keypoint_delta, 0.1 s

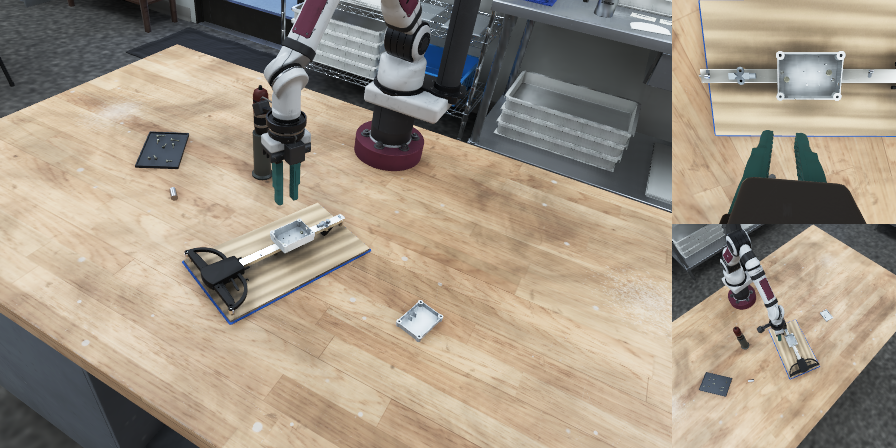R -49 604 770, 1 100 -1, -84 1 -55, 21. Camera 1448, 5 66 75, 100 -8 0

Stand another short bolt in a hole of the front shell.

R448500524493501493499500503
